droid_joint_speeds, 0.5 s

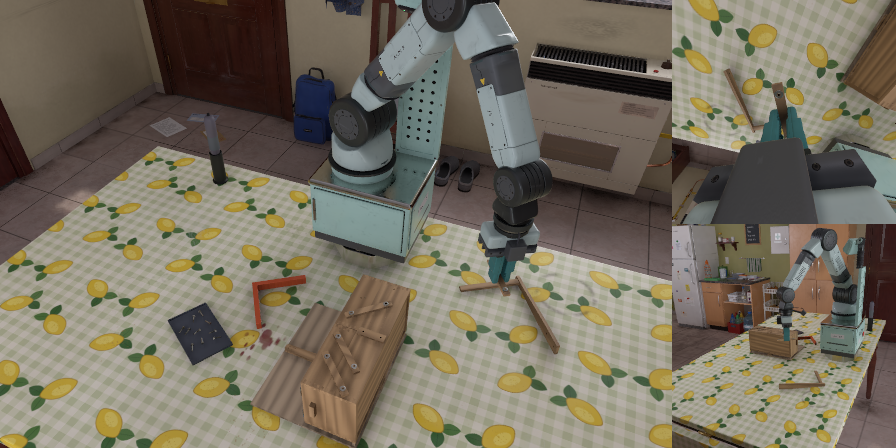R joints -73 30 -13 116 12 35 20, 201 347 971, 0 0 -100, 52 -85 0, 12. Camera 1009 379 1735, -69 -33 -64, -42 91 -2

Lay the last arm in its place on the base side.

[0.04, -0.09, -0.22, 0.24, 0.17, -0.09, 0.30, 0.92]
